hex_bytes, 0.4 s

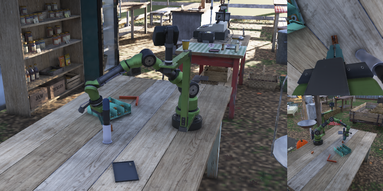R -200 713 1612, 25 95 20, 64 0 -77, 8. Camera 771, 0 33 94, 100 -1 0

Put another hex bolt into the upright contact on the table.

7DB7FF913800800800FF5
